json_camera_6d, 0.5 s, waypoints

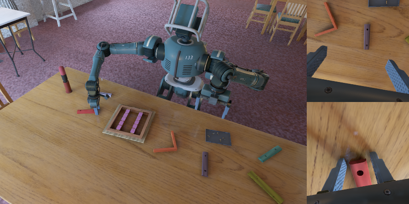R -373 56 1327, -2 73 68, 7 68 -73, 46. L 251 40 879, -4 74 67, 90 31 -30, 110. Base. Camera 1718, 3 -74 -67
{"right": {"position": [-0.373, 0.056, 1.327], "rotation": [0.997, -0.029, 0.066, 0.068, 0.681, -0.729], "gripper": 0.046}, "left": {"position": [0.251, 0.040, 0.879], "rotation": [0.431, -0.598, 0.676, 0.902, 0.315, -0.297], "gripper": 0.110}, "base": [0.000, 0.000, 0.000]}

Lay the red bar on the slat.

{"right": {"position": [-0.374, 0.056, 1.327], "rotation": [0.998, -0.034, 0.061, 0.068, 0.678, -0.732], "gripper": 0.000}, "left": {"position": [0.251, 0.040, 0.879], "rotation": [0.431, -0.598, 0.676, 0.902, 0.315, -0.297], "gripper": 0.110}, "base": [0.000, 0.000, 0.000]}
